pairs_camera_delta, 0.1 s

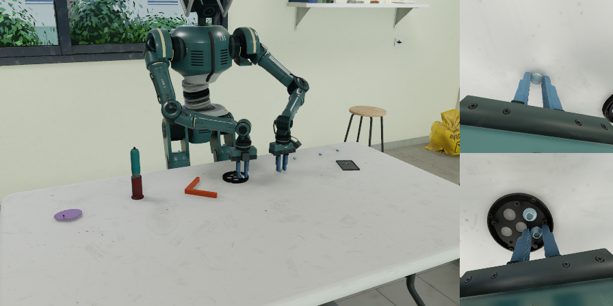R 52 92 1838, -2 94 35, 96 -8 26, 21. L 227 67 1917, -2 94 34, -89 14 -43, 21. Base. Camera 1491, 1 -94 -34

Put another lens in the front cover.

R: position x=+0 y=+2 z=+0 rotation rx=+0.0 ry=+0.0 rz=-0.1 grip=-2 | L: rotation rx=+0.0 ry=+0.0 rz=+0.0 grip=-4 | base forward=+0 left=+0 turn_left=+0.0
